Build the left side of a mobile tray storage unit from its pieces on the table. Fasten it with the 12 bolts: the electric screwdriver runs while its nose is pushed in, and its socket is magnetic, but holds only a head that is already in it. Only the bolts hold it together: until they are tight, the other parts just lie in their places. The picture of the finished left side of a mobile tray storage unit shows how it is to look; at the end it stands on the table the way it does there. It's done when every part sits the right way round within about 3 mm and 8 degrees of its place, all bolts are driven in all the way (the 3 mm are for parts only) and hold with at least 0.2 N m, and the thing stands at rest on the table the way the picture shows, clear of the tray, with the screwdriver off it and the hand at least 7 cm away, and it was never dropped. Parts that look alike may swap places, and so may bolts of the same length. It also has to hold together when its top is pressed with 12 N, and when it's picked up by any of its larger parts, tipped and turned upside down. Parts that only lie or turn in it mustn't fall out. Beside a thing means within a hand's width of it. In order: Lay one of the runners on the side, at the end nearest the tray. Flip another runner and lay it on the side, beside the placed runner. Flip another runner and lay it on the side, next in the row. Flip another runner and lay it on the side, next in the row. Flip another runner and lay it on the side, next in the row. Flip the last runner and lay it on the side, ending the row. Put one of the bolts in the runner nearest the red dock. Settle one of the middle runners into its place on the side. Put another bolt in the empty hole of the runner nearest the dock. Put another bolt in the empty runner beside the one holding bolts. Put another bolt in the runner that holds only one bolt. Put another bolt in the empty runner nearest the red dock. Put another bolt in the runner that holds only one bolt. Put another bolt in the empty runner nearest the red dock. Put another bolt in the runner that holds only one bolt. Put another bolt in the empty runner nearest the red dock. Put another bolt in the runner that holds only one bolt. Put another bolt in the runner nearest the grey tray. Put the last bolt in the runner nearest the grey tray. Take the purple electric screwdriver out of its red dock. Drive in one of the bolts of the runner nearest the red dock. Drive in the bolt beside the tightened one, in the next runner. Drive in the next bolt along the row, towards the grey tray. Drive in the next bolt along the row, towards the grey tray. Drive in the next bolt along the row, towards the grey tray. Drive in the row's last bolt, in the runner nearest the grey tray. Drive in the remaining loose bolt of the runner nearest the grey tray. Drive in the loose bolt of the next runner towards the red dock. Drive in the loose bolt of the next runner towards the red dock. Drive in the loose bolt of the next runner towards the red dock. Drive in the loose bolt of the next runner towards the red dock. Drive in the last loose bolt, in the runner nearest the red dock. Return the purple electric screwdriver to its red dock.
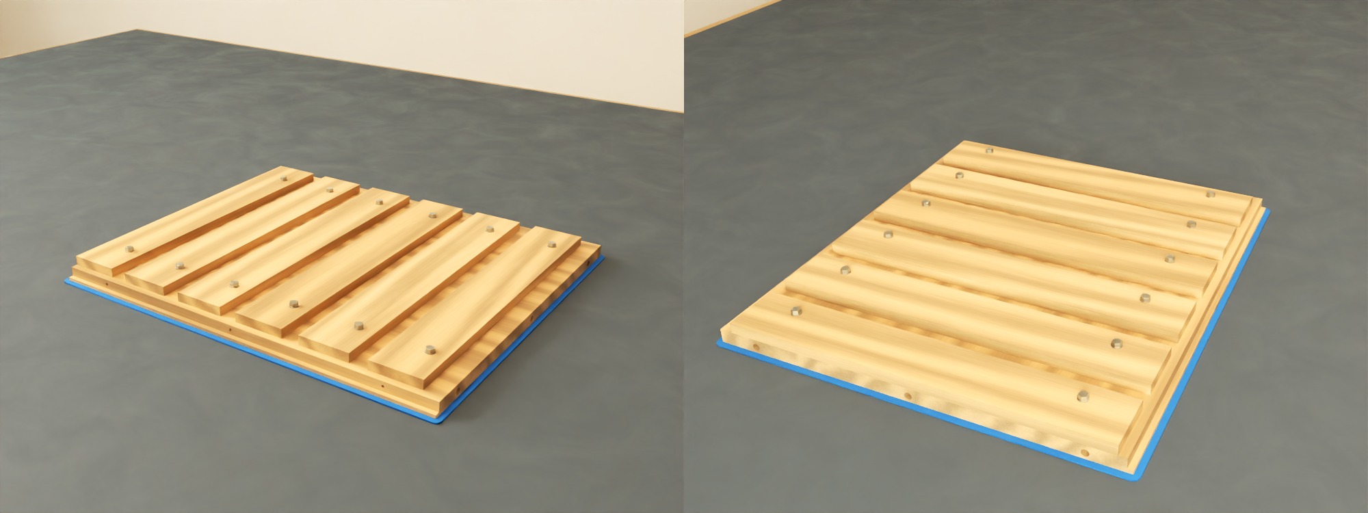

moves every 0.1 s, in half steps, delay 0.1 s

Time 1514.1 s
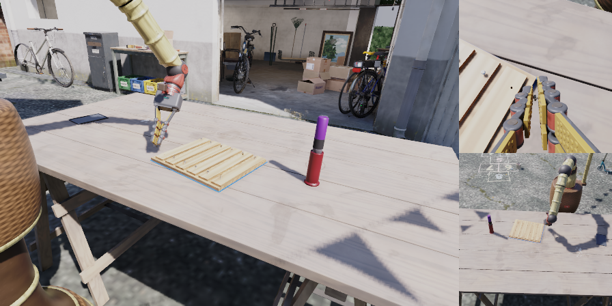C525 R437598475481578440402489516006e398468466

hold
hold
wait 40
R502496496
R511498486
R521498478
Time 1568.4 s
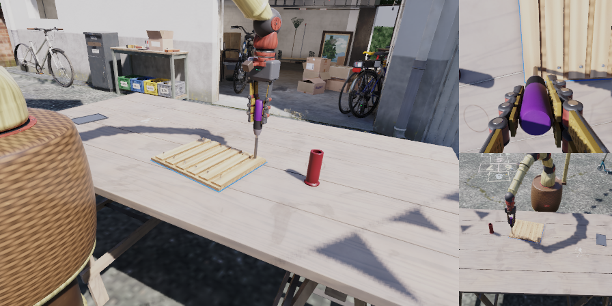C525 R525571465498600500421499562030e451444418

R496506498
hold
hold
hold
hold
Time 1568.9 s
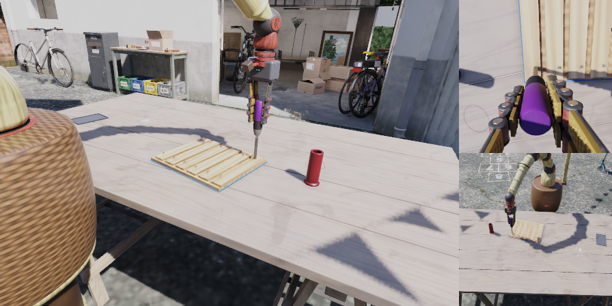C525 R525571465498600499421499562030e451444418

R497506497
hold
hold
hold
hold
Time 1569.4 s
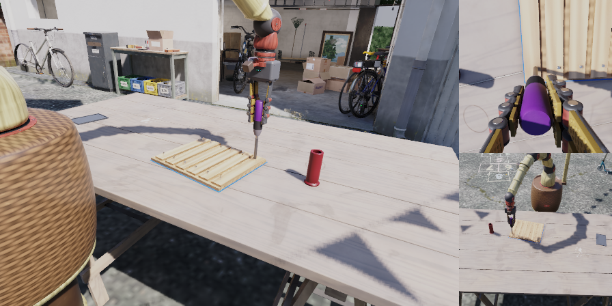C525 R525571465498600499421499562030e451444418

R495506497
hold
hold
R497506497
hold
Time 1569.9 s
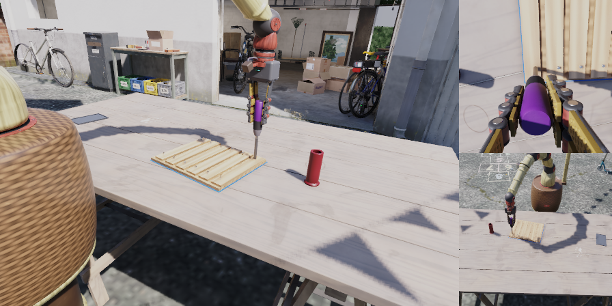C525 R525571465498600499421499562030e451444418

hold
hold
hold
R496506498
hold
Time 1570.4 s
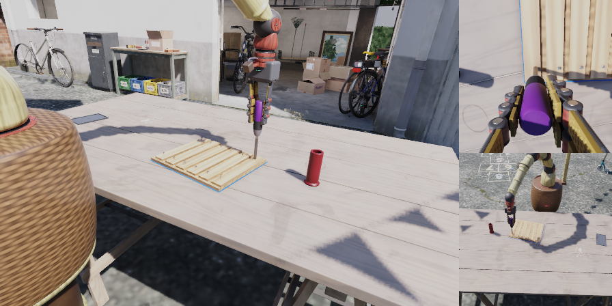C525 R525571465498600500421499561030e451444418

hold
hold
hold
hold
R497508497
hold
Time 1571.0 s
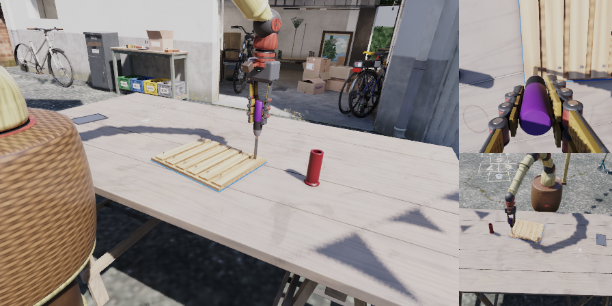C525 R525572465498600499421499562030e451444418

R497506497
hold
hold
hold
hold
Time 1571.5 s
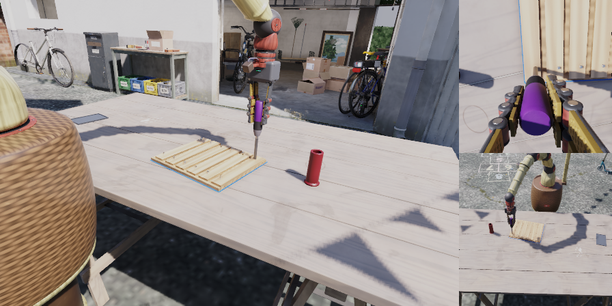C525 R525572465498600499421499561030e452444418

hold
R495504497
R496494495
R496478498
R488470505
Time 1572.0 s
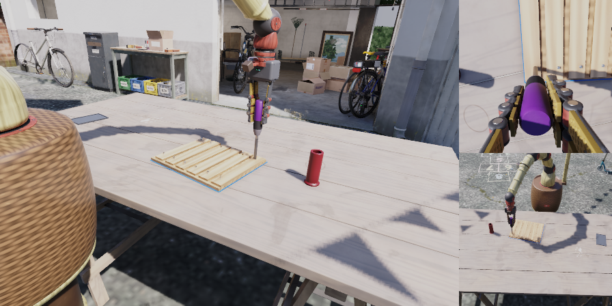C525 R525571465498600500421499561030e451444418

R476464515
R457472527
R445488534
R454500532
R472504520
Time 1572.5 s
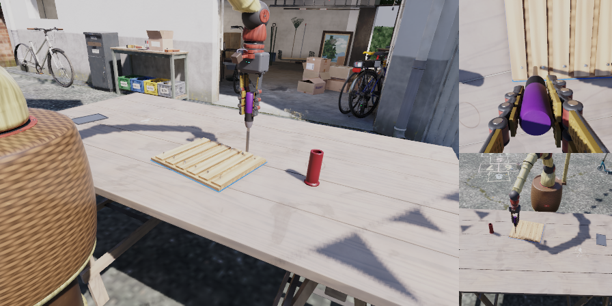C525 R516566471500600499421500562030e445439419

R488502507
R494498499
hold
hold
hold
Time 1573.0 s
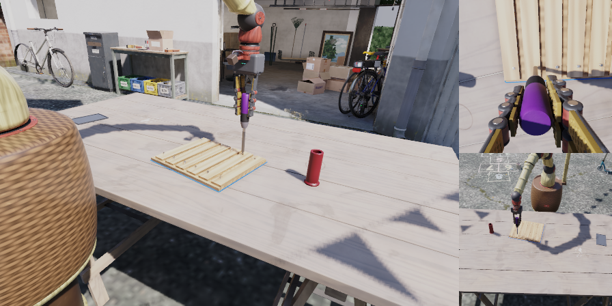C525 R514568473499600499421500562030e444439421

hold
hold
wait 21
R497496500
R497502500
R498508501
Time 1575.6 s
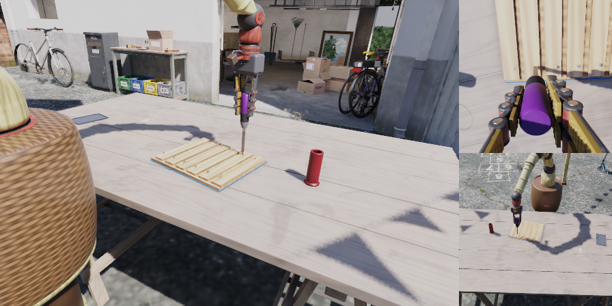C525 R514568473499600499421500562030e444439421

R500512500
R497514500
R496514498
R496512498
R496508498
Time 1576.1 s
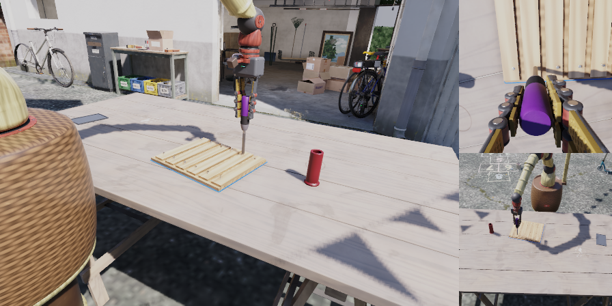C525 R514570473499600499421500562030e445441422

hold
hold
hold
hold
hold
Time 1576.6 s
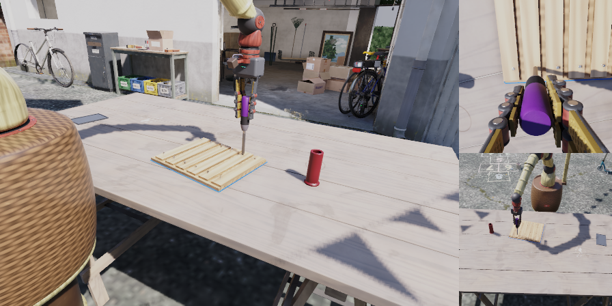C525 R514570473499600499421500562030e445441422

hold
hold
hold
R496506498
hold
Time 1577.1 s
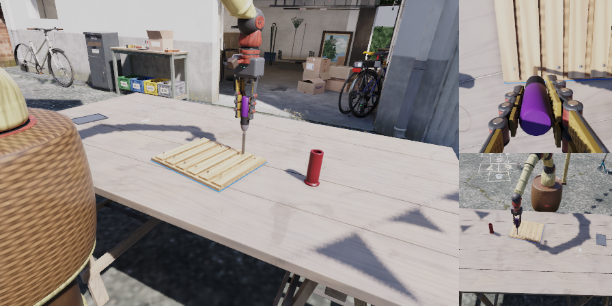C525 R514570473499600499421500562030e445441422

hold
hold
hold
hold
hold
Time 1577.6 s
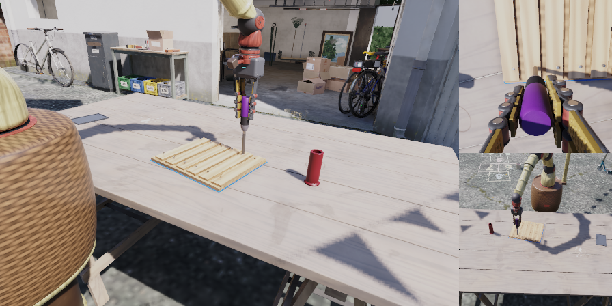C525 R514571473499600499421500562030e445441422

R496506498
hold
hold
hold
hold
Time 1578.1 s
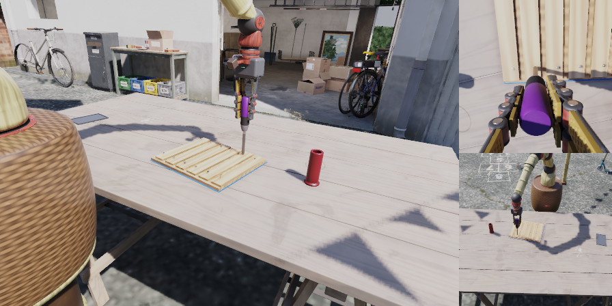C525 R514571473499600499421500562030e445441422

hold
R496506498
hold
hold
hold
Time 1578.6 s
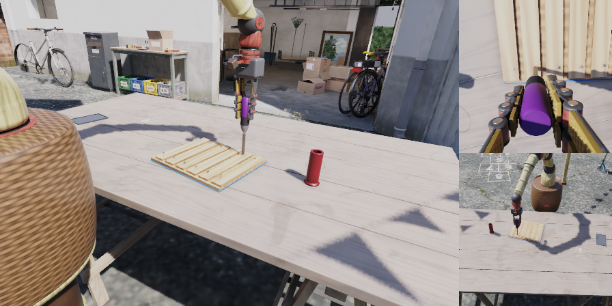C525 R514571473499600499421500562030e445441422

hold
R496506498
hold
hold
hold
